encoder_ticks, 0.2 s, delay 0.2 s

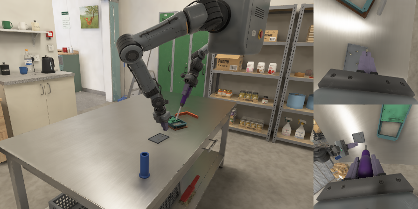R joints 77 43 -117 127 -31 -18 -25, 292 -40 247, 0 53 -85, 1 -85 -53, 34. L joints 61 45 -123 103 -21 -13 -135, 294 153 72, -1 -40 -92, -100 -5 3, 2. Torso joints 591. Base. Camera -387 1042 561, 62 -73 -29, -76 -65 3
2927,2535,712,3488,1693,1838,1767,34,2739,2564,648,3216,1811,1896,517,2,591,0,0,2048

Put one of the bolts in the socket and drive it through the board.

2922,2534,714,3486,1698,1839,1769,24,2713,2522,662,3208,1847,1897,492,0,591,0,0,2048
